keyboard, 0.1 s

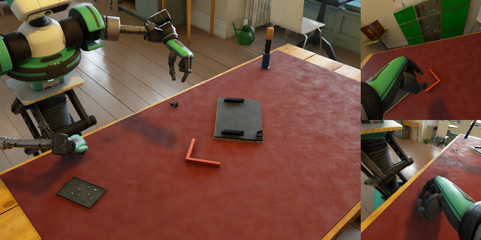R -437 951 1127, -39 87 29, 55 -2 83, 6, tips 18 31 106, 18 61 108, 6 44 69, -10 41 61, -21 40 55. L -6 649 1184, -10 94 -32, -89 6 45, 11, tips 15 -29 125, 15 -65 126, 6 -44 74, -10 -40 67, -21 -39 60. Base. Camera 1720, 0 58 82, 100 0 0

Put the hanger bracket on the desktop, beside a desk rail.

R> i1 j2 x2
